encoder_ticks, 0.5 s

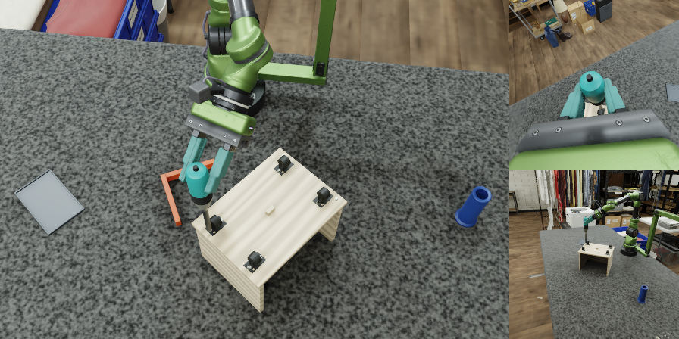R joints -9 -5 8 107 -61 47 -127, 463 35 357, 76 -28 -59, -35 -94 -1, 37. Camera 894 192 1108, -52 -8 -85, -13 99 -1
1947,1997,2144,3270,1358,2585,608,37

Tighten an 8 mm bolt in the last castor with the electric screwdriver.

1946,1996,2147,3278,1349,2581,623,27
